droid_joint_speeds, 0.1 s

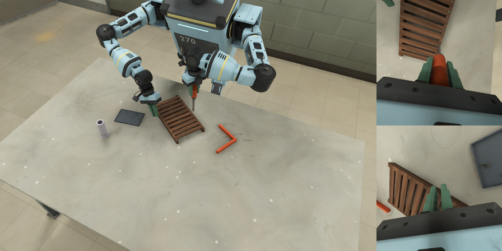R joints 105 33 -107 105 67 -47 -99, 495 -63 54, 22 36 -91, 3 -93 -36, 10. L joints 105 35 -78 123 -93 99 -34, 392 118 205, 0 0 -100, -86 51 0, 30. Torso joints 430. Base. Camera 1301 524 1118, -58 -28 -76, -43 90 0

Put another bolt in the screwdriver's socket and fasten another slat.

[0.09, 0.09, 0.02, -0.24, 0.52, -0.46, 0.76, 0.91, 0.01, 0.00, 0.01, -0.01, 0.02, 0.01, 0.00, 1.00, 0.003, 0.000, 0.000, 0.00]
